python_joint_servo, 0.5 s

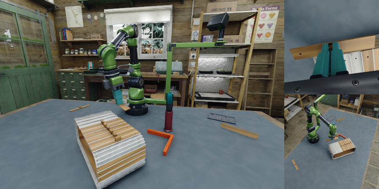R joints 19 6 13 115 -17 81 14, 308 -12 174, -14 14 -98, 73 69 0, 7. Camera 864 198 366, -95 -17 -26, -18 98 0
arm.servo_j([0.337, 0.107, 0.223, 2.000, -0.291, 1.412, 0.246])
arm.gripper.move(0.007)

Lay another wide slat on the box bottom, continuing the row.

arm.servo_j([0.331, 0.233, 0.130, 1.855, -0.197, 1.331, 0.765])
arm.gripper.move(0.000)
